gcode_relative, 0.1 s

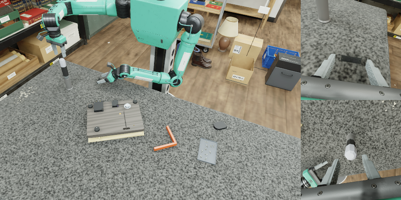R 546 -432 1034, 0 0 -100, 0 -100 0, 50. L 392 -270 795, 17 -84 -52, -98 -20 1, 69. Base. Camera 1358 484 1751, -67 -26 -69, -41 91 6

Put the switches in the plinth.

T2 G91 G1 X0.2 Y0.0 Z-0.7
